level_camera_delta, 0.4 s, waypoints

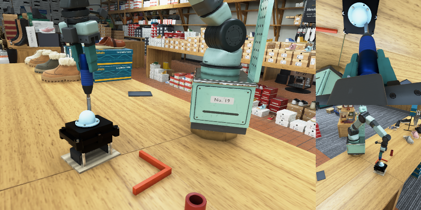R -200 106 638, 9 98 18, -90 0 43, 34. Camera 389, 1 32 95, 100 -4 0

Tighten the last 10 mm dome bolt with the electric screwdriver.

R500493501500500500490
